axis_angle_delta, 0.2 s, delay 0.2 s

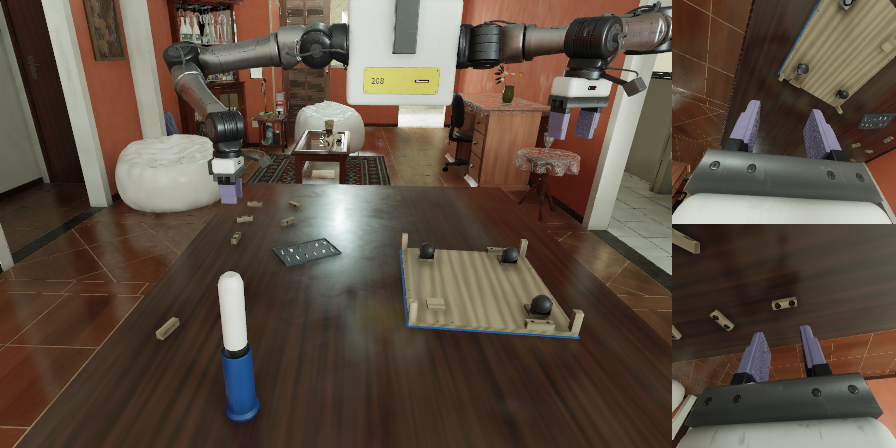R 309 -443 126, 0 0 -100, 100 -5 0, 39. L 453 298 320, 0 -1 -100, 26 -97 0, 55. Base. Camera 1295 -165 466, -92 -1 -39, -1 100 1

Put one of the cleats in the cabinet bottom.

right position: 0.0 0.1 -6.2; rotation: 0.46 -0.54 0.70 0.1; gripper: 5.8
left position: 0.0 0.0 0.0
base: 0.0 0.0 0.0
